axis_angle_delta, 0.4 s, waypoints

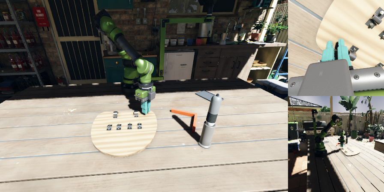R 344 72 43, 1 0 -100, 69 -72 0, 12. Camera 906 29 422, -88 5 -47, 7 100 -2

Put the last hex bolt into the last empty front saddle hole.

position: 0.1 -0.2 -1.4; rotation: -0.89 -0.27 0.36 0.2; gripper: 1.0
